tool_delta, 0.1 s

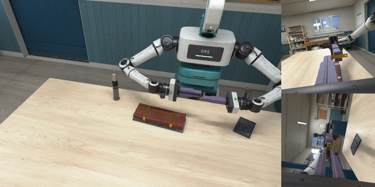R 330 719 903, 97 0 -24, 0 100 0, 11. L 354 718 863, -97 1 23, 23 0 97, 0. Base. Camera 938, 0 62 78, 100 0 0

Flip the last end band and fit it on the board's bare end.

R500500500500500500489 L500500500500500500513 B500500500
